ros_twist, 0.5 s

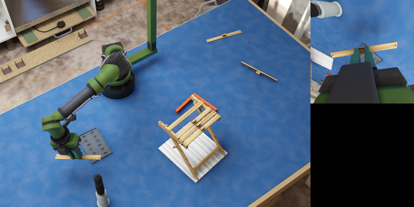R 297 -354 136, 17 20 -97, -67 -70 -26, 17. Camera 1139 -574 1605, -48 33 -81, 57 82 0

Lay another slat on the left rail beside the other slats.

twist: {linear: {x: 0.134, y: 0.169, z: 0.092}, angular: {x: -0.04, y: -0.03, z: 0.40}}
gripper: {position: 0.000}
